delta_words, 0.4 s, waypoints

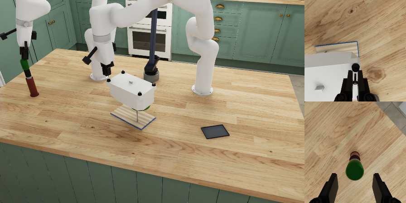R -676 556 1230, -24 96 -14, -51 0 86, 58. L -213 556 1040, 1 100 1, -71 0 70, 8. Camera 815, 0 58 82, 100 0 0

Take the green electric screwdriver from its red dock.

R up 1 L down 3 cw 1 close 2
